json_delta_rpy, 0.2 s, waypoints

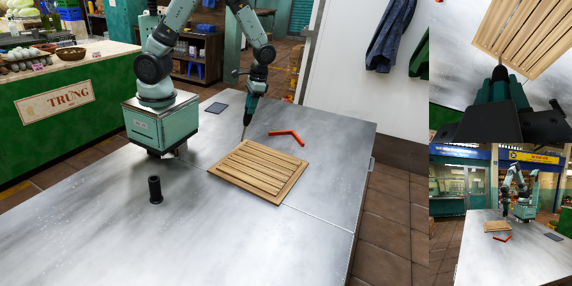R 328 156 222, -12 -6 -99, 65 -76 -3, 32. Camera 711 -725 649, -45 72 -53, 84 54 2

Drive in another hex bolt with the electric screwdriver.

{"arm": {"position": {"x": -12.3, "y": 6.3, "z": 2.1}, "rotation": {"roll": 2.0, "pitch": -4.6, "yaw": -0.1}, "grip": 0.23}}
